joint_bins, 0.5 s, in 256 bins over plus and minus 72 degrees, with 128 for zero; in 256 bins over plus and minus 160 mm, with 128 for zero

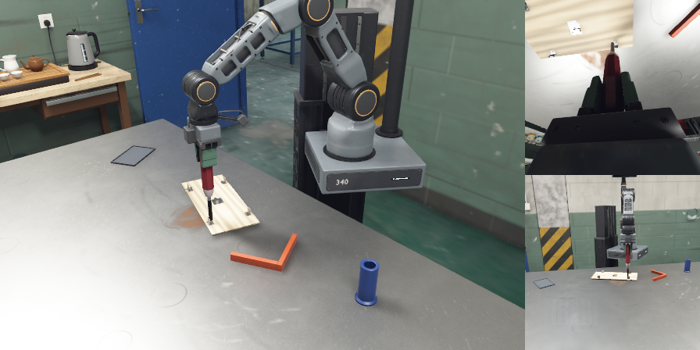R joints 67 25 100 -1 56 2, 240 -425 964, -1 0 -100, 93 36 -1, 28. Torso joints 480. Base. Camera 1313 -375 1477, -88 8 -47, 9 100 -2

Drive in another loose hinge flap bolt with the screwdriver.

128 125 126 128 133 128 0 128 128 128 128
